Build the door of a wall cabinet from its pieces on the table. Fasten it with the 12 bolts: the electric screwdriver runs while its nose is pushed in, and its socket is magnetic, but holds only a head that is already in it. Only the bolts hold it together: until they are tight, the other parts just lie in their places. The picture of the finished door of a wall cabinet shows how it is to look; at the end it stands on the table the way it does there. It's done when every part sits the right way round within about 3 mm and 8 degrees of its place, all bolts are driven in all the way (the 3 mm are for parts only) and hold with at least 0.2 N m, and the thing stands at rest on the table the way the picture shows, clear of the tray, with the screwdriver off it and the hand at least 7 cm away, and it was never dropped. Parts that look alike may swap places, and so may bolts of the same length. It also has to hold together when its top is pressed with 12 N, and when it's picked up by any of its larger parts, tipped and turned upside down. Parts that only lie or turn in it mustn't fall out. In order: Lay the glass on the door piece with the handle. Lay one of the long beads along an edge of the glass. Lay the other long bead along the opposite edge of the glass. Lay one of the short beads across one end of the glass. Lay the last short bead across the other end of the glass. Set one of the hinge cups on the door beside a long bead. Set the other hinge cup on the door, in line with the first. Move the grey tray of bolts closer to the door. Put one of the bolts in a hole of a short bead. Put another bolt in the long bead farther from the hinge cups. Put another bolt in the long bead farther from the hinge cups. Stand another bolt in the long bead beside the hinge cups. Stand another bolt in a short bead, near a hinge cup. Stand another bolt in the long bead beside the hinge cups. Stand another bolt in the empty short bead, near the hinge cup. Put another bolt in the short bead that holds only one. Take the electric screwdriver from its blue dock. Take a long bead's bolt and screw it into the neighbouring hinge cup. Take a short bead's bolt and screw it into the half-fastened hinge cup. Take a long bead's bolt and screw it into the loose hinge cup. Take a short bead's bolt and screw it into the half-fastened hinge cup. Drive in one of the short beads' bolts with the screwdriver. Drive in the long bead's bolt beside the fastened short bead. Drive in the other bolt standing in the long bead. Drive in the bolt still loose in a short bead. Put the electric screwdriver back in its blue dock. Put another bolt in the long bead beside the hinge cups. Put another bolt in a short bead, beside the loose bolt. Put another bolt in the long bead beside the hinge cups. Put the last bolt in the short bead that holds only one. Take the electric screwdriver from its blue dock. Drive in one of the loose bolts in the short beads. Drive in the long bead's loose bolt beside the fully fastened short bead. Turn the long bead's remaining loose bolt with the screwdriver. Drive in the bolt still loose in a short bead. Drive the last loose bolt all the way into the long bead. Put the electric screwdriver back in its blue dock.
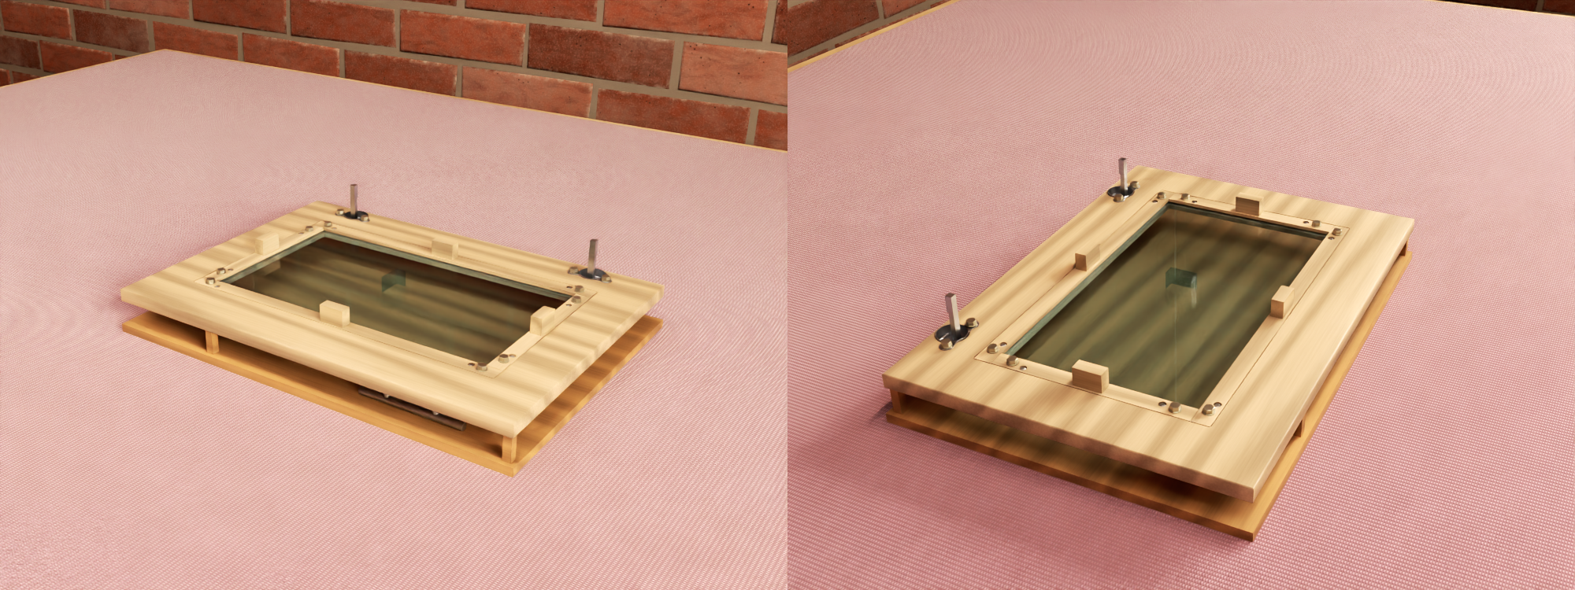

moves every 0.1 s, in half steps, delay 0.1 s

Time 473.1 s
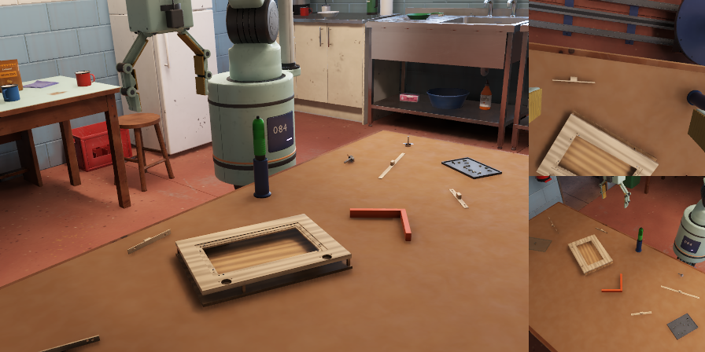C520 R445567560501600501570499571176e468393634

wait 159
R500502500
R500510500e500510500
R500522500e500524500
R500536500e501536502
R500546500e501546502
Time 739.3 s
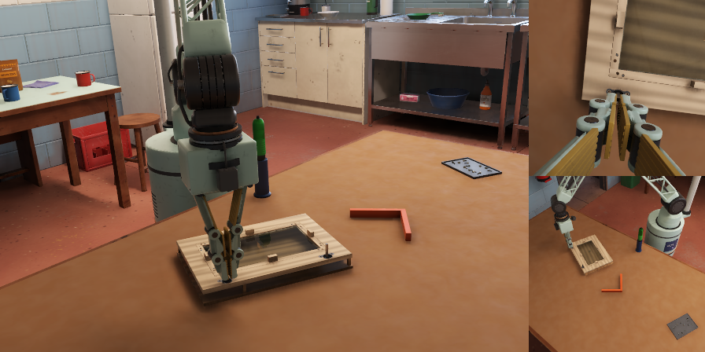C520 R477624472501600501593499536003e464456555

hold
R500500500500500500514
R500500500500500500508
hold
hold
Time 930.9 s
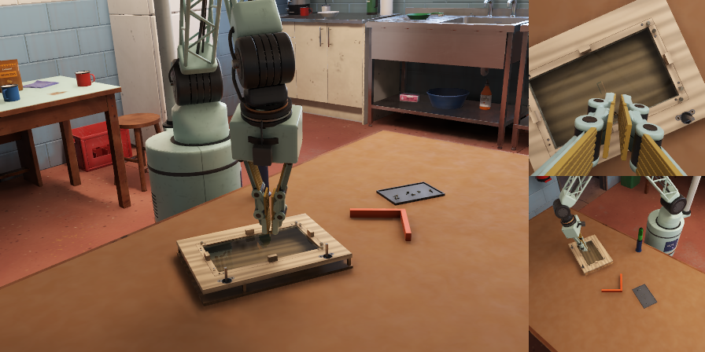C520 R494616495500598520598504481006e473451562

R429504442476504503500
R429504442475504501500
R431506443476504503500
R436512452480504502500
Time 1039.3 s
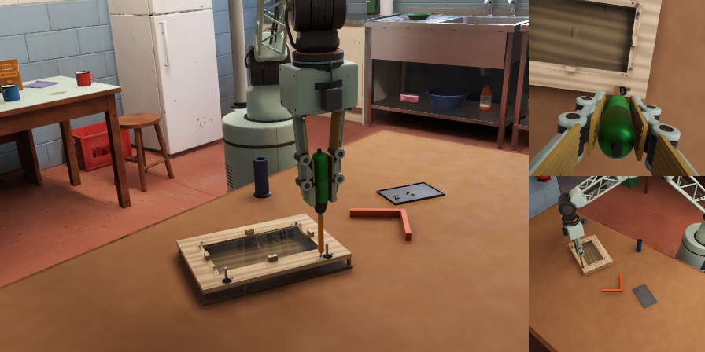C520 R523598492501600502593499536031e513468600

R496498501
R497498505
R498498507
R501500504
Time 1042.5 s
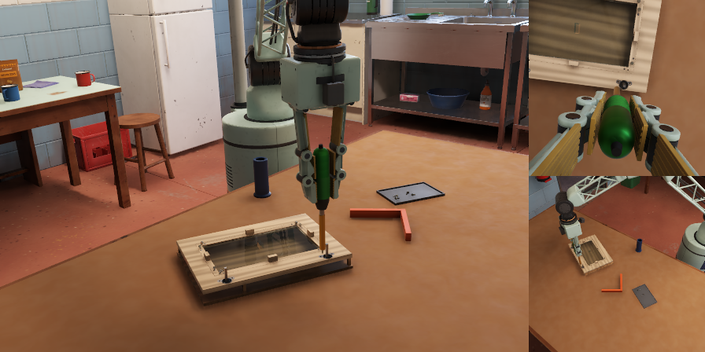C520 R523595490501600502593499536031e513469599

hold
hold
R499500502
R498502507
R497502511
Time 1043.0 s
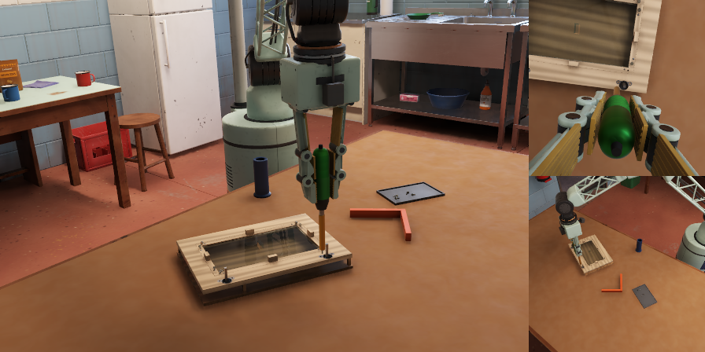C520 R523595490501600502593499536031e513469599

R496504514
R497506511
R498506507
hold
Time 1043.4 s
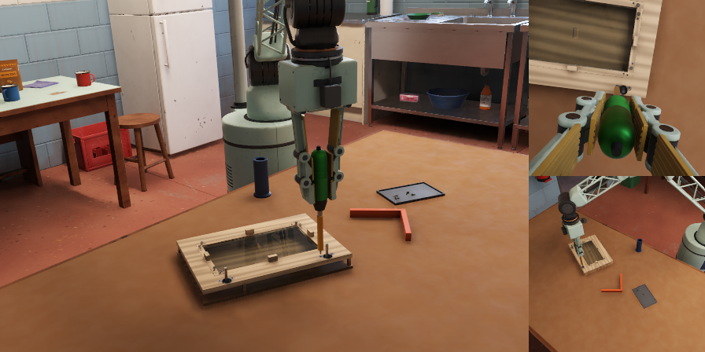C520 R522597492501600502593499536031e512468601

hold
hold
hold
hold
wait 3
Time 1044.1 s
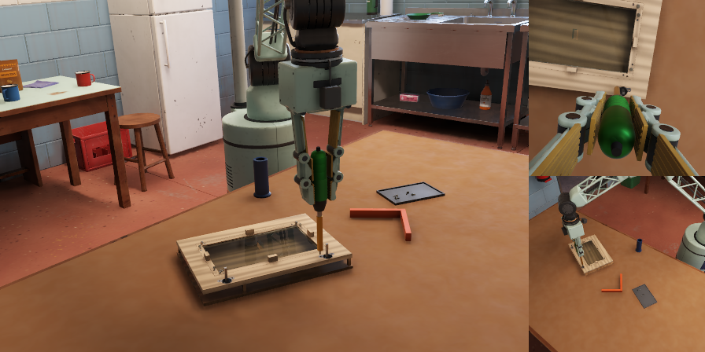C520 R522597493501600502593499536031e512468601

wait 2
R500500500
R501502502
R501504502
R500502500
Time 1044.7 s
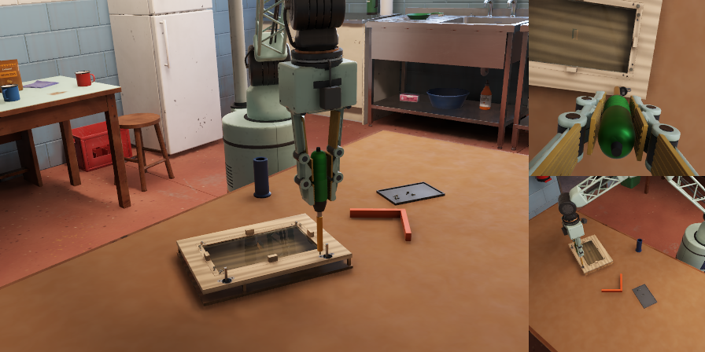C520 R522597493501600502593499536031e512468601

R500502500
R498504501
R498504501
hold
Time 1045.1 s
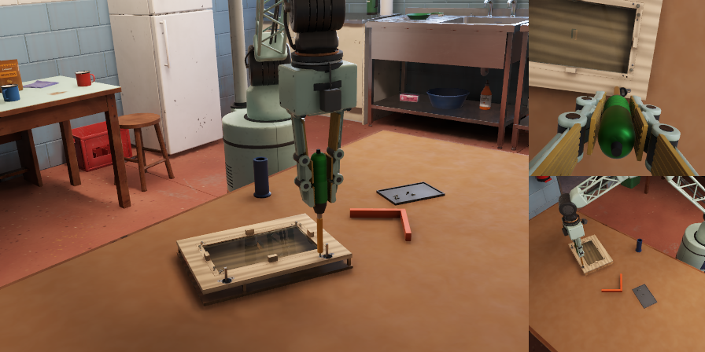C520 R522598493501600502593499536031e512468601

R500504500
hold
hold
hold
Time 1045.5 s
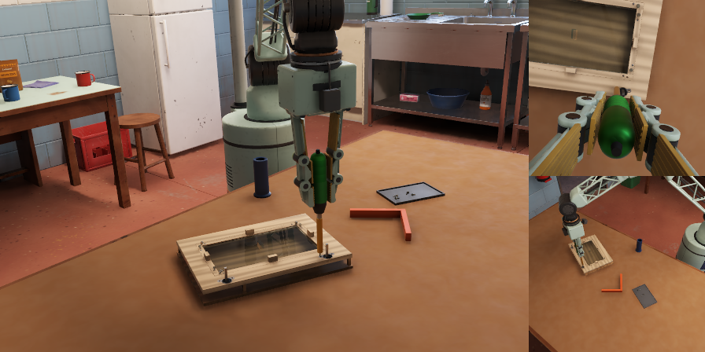C520 R522598493501600502593498536031e512468601

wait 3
R500502500
R502498499
hold
hold
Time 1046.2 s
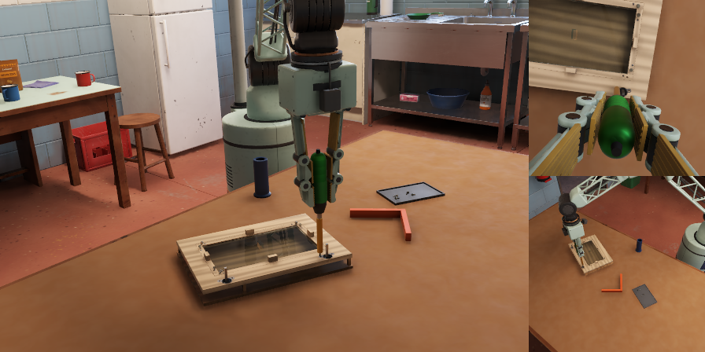C520 R522598493501600502593499536031e512468601

R501498502
hold
R502498501
R504498499
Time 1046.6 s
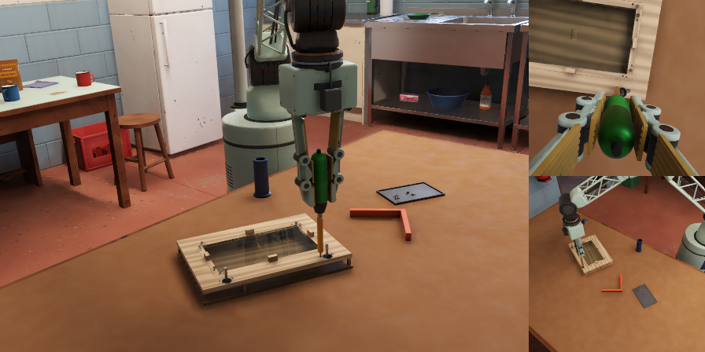C520 R522598493501600502593499536031e513468601

R501498498
R499498496
hold
R498498499
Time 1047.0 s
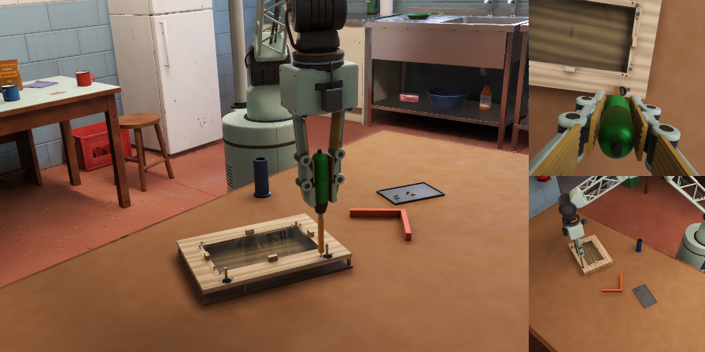C520 R523598492501600502593499536031e513468600

R496498501
hold
R499498502
hold
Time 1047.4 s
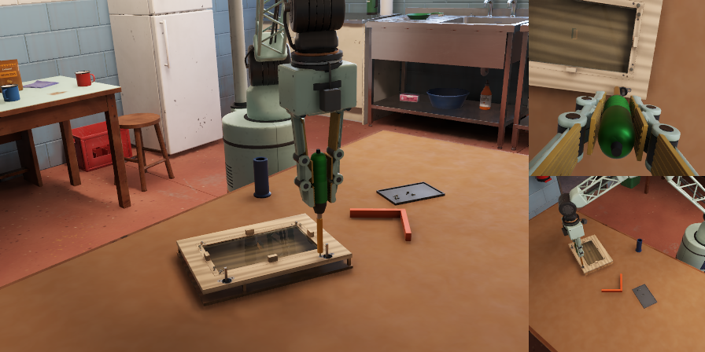C520 R522598493501600502593499536031e512468600

R501500502
R502504501
hold
hold
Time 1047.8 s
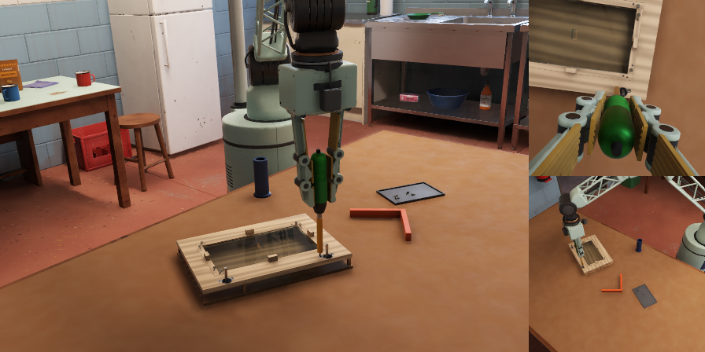C520 R522598493500600502593499536031e513468601

hold
hold
hold
hold
hold
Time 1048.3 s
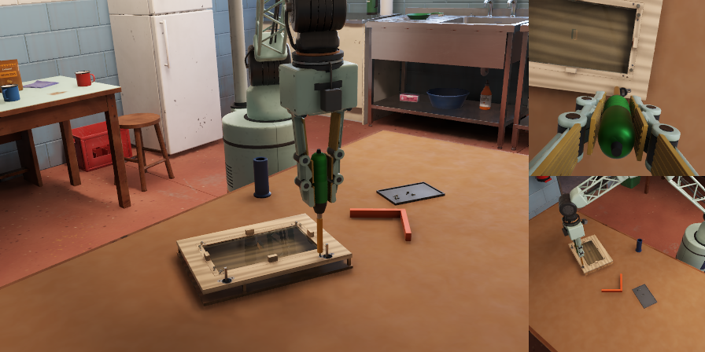C520 R522598493500600502593499536031e513468601

R500498500
R500494500
R500496500
hold
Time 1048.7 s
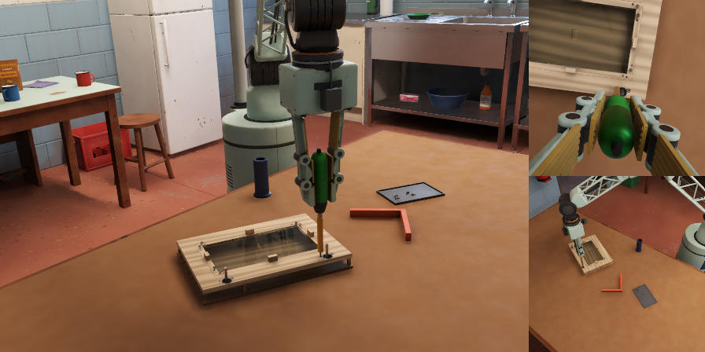C520 R522598493501600502593499536031e513468601

R501500502
R499500504
R501500502
R504498499
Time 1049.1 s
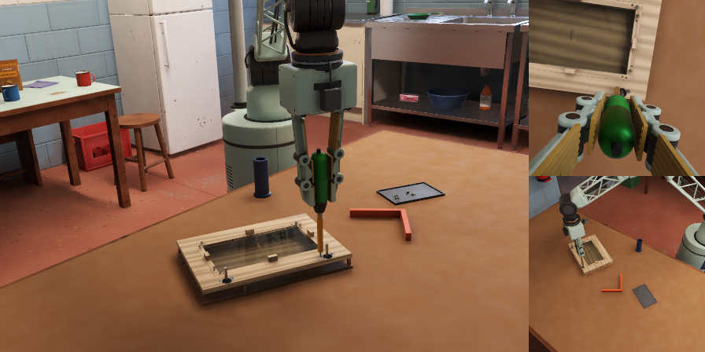C520 R522598493501600502593499536031e513467601

R506498498
R503498497
R501498496
R499498496
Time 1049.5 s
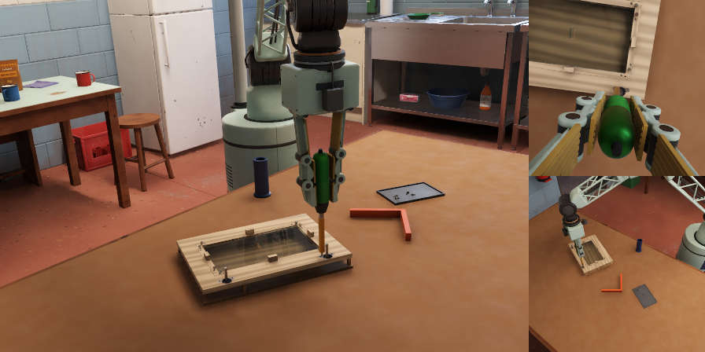C520 R523598493501600502593499536031e513468600

R495500497
R494500500
hold
R497496503
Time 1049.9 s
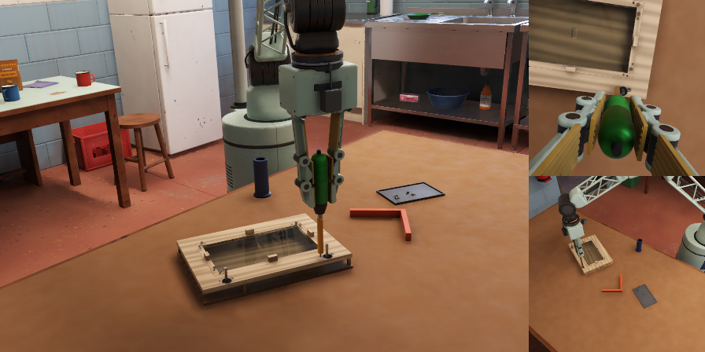C520 R522598492501600502593498536031e513468600

hold
R499498504
R501502502
R502504499
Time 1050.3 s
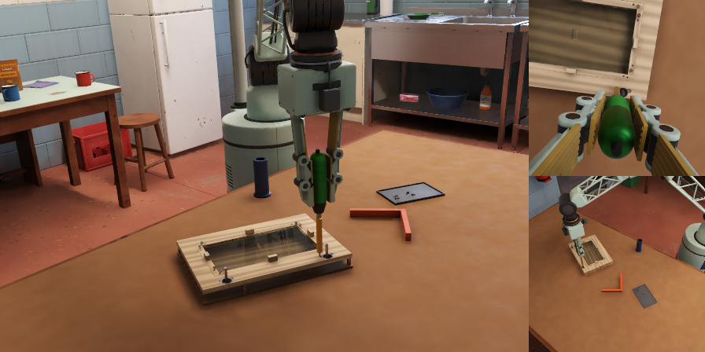C520 R522598493501600502593499536031e512468601

hold
R502504499
hold
hold
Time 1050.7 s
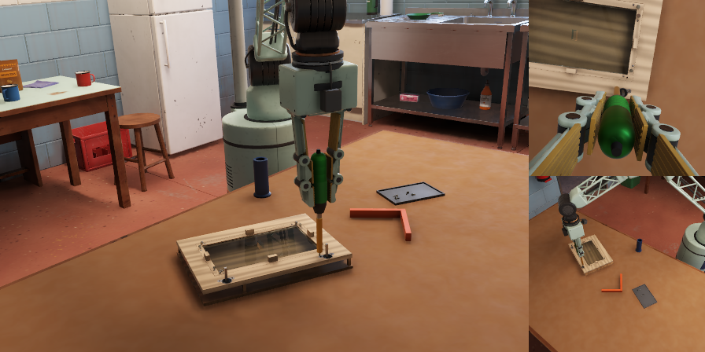C520 R522598493500600503593499536031e513468600

hold
hold
hold
hold
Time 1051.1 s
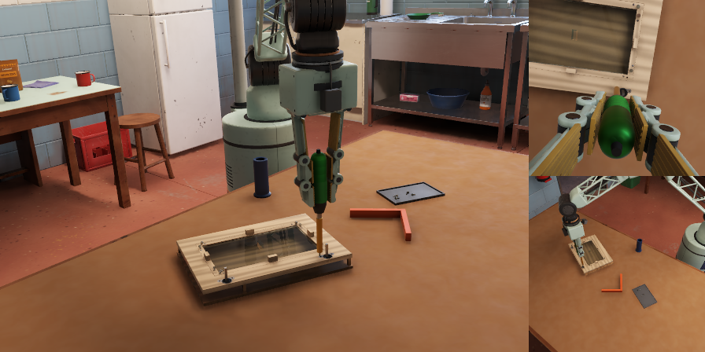C520 R522598493500600502593499536031e513468600

R500502500
R500498500
R500488500
R499476498
R502468493
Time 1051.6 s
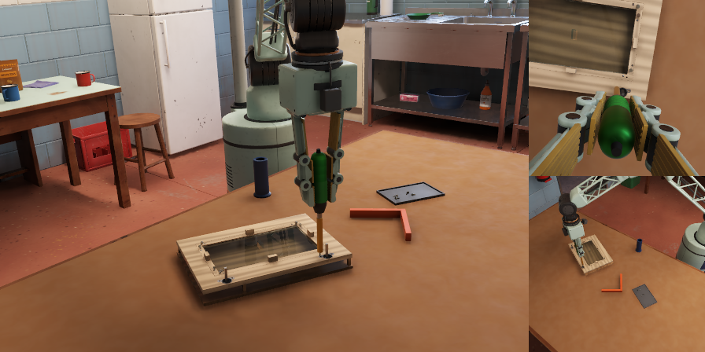C520 R522597493501600502593499536031e512467601

R504470486
R504488486
R503512489
R502522493
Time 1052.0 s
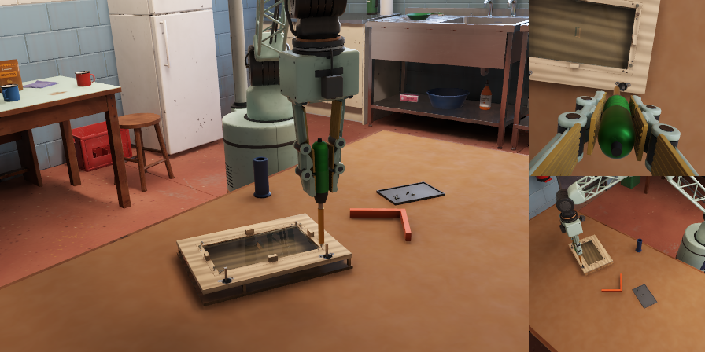C520 R523593491501600503593499536031e513469600

hold
hold
R500496500
hold
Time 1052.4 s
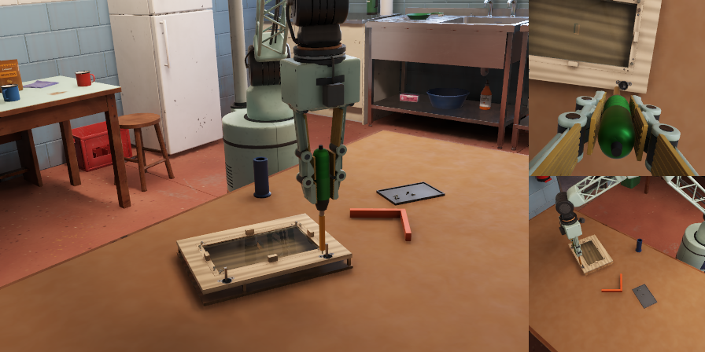C520 R523595490501600502593499536031e513469599

hold
hold
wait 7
R501500502
R497500505
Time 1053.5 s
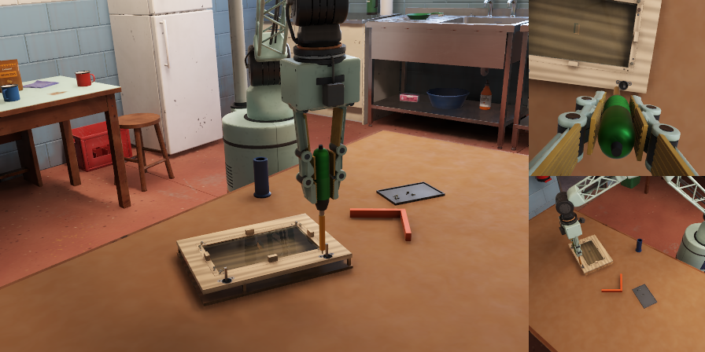C520 R523595490501600502593499536031e513469599

R496504509
R496506514
R497508511
R498504507
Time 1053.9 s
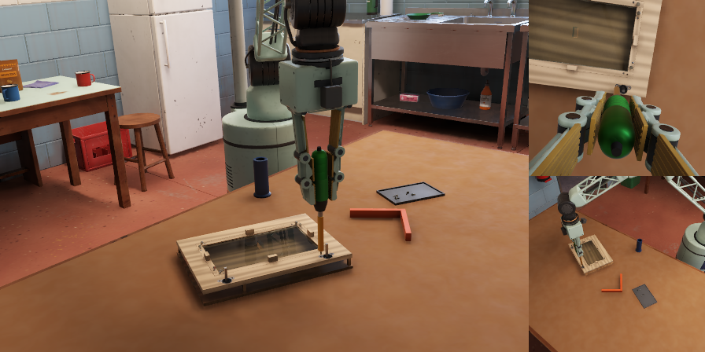C520 R522597492501600502593499536031e513468600

hold
R500500500
hold
hold
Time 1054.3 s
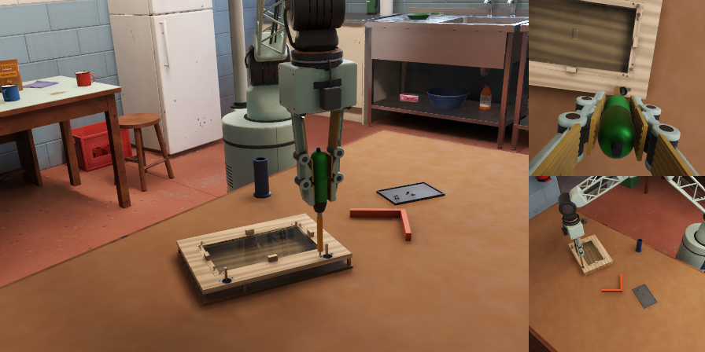C520 R522598492501600502593499536031e512468601

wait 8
R501500502
R501502502
R501504502
R500502500
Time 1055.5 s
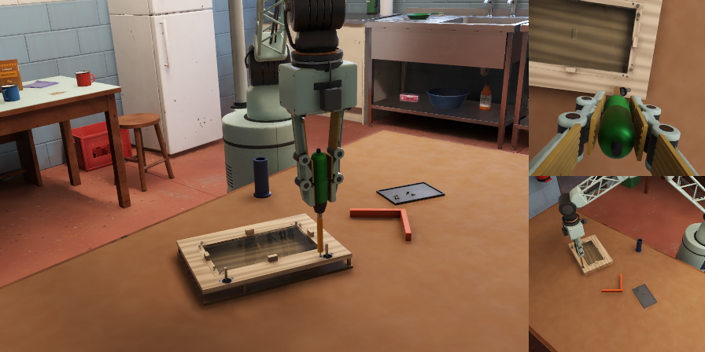C520 R522598493501600502593499536031e513468601

R500502500
hold
hold
hold
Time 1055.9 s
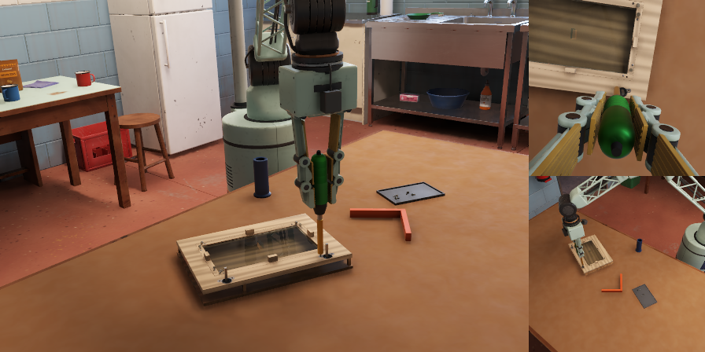C520 R522599493501600502593499536031e513468600

hold
hold
hold
hold
R500500500
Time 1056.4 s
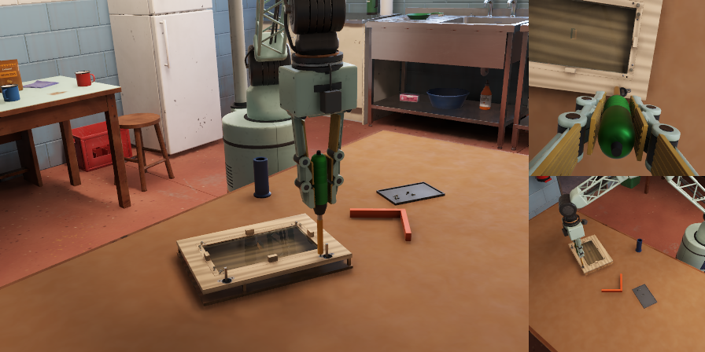C520 R522599493501600502593499536031e513468600

hold
R499502498
R499502498
hold
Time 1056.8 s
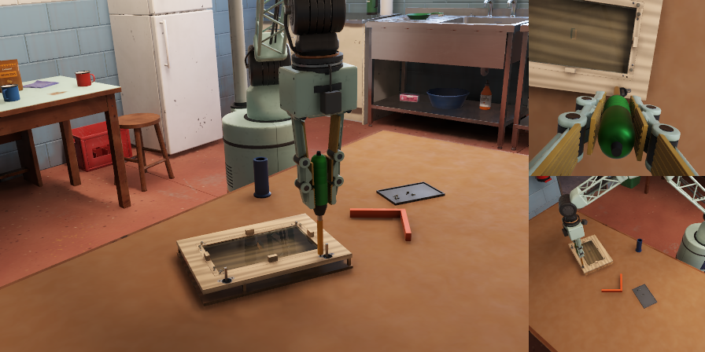C520 R522599493501600502593499536031e513469600

hold
hold
hold
hold
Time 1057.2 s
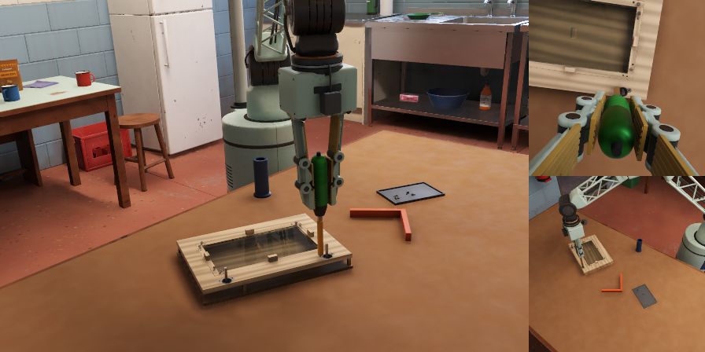C520 R522599493501600502593498536031e512468600

hold
hold
R499502502
R499504502
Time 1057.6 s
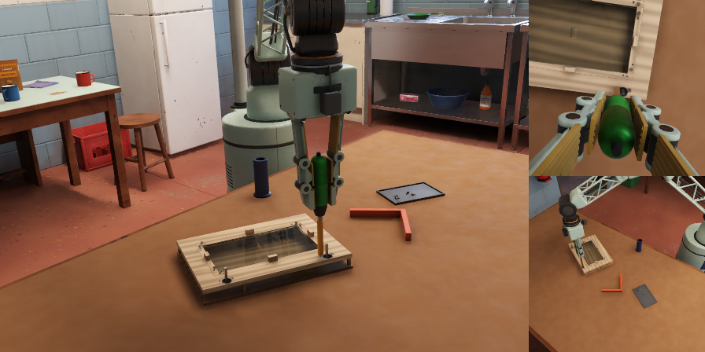C520 R522599493501600502593498536031e512468600

R499506502
R500508500
R501508502
R501508502
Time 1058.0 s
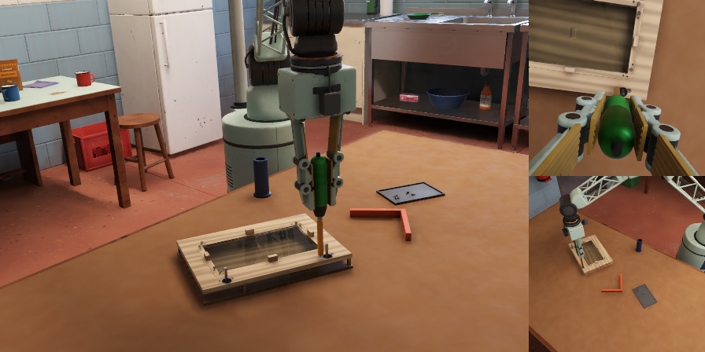C520 R522600493501600502593498536031e512468600

hold
hold
hold
hold
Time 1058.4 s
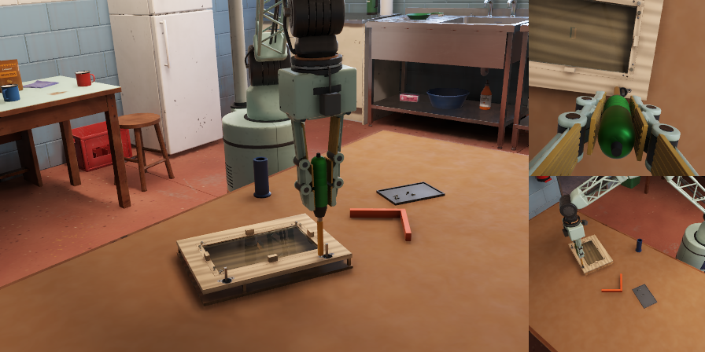C520 R522600493501600501593498536031e512468600

R500508500
hold
R500510500
hold
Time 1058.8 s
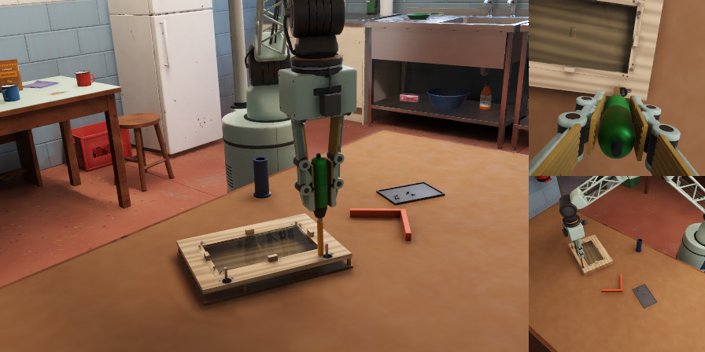C520 R522600493501600502593498536031e512469600

R501508502
hold
R501508502
hold
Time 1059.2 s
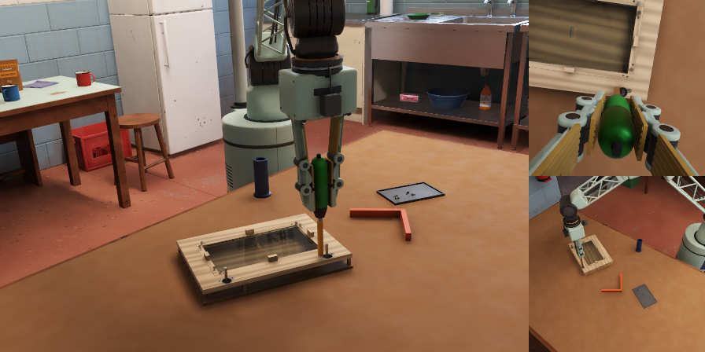C520 R522600493501600502593499536031e513468600

R501510502
hold
hold
hold
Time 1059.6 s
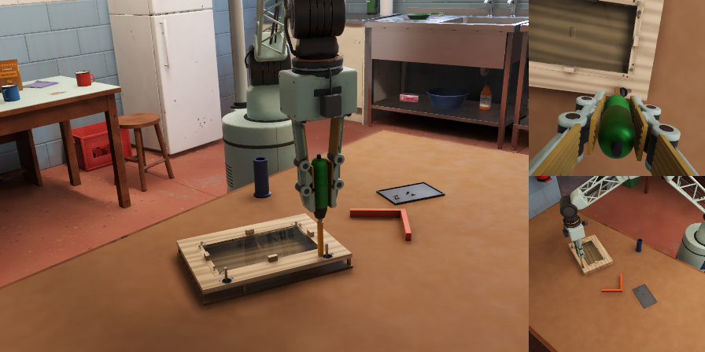C520 R522601493501600502593499536031e513468600

hold
hold
hold
R499508502
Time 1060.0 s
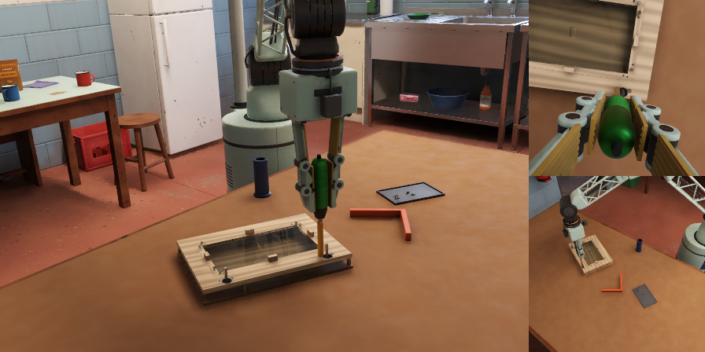C520 R522601493501600502593499536031e513468600

hold
hold
R501508502
hold
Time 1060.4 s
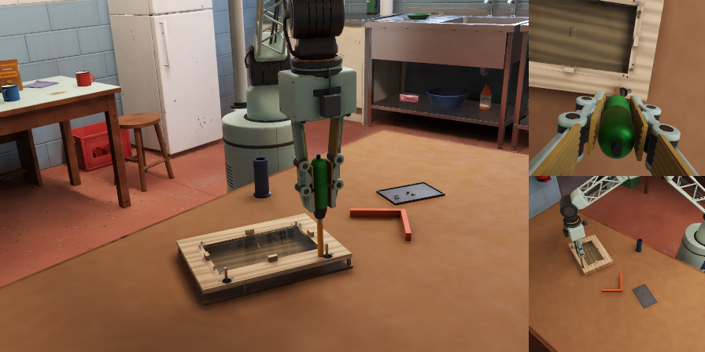C520 R522601493501600501593499536031e512468600

hold
hold
hold
hold
